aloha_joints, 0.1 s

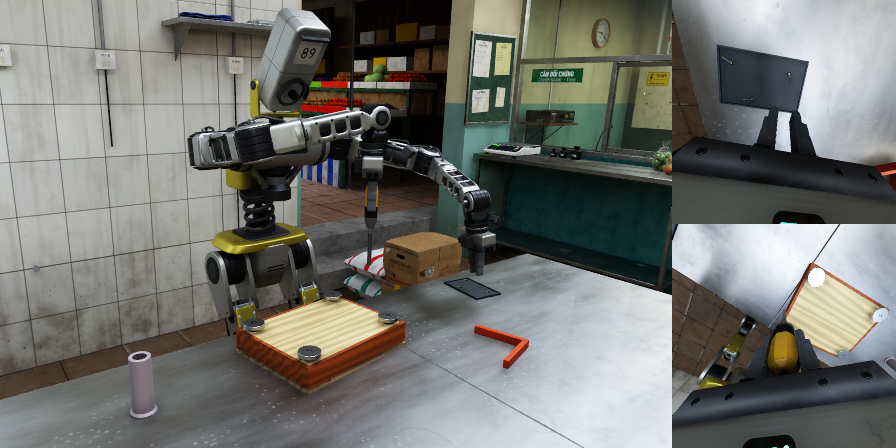R joints 99 9 -82 85 -82 100 33, 422 23 314, 0 1 -100, 71 -70 -1, 31. L joints 67 61 -83 82 -105 77 98, 472 408 80, 2 10 -100, 96 -26 0, 17. Torso joints 428. Base. Camera 1338 -854 587, -74 62 -25, 64 77 2
[1.173, 1.062, -1.445, 1.433, -1.831, 1.337, 1.706, 0.16, 1.721, 0.157, -1.425, 1.490, -1.433, 1.748, 0.569, 0.28, 0.428, 0.000, 0.000, 0.000]

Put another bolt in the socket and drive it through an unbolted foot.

[1.123, 1.028, -1.409, 1.240, -1.743, 1.290, 1.801, 0.18, 1.723, 0.157, -1.423, 1.490, -1.432, 1.749, 0.569, 0.00, 0.428, 0.000, 0.000, 0.000]
